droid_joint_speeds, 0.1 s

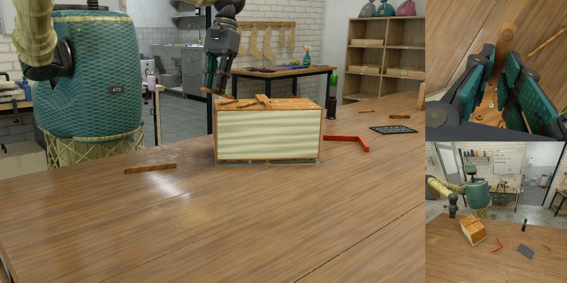R joints 124 13 65 92 -68 -89 -39, 737 42 245, 9 -29 -95, -96 -29 0, 15. Torso joints 506. Base. Camera 1514 -576 387, -75 59 -29, 62 79 -1

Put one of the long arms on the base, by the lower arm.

[-0.12, -0.01, 0.26, 0.04, 0.17, 0.21, 0.32, 1.00, -0.009, 0.000, 0.000, 0.00]
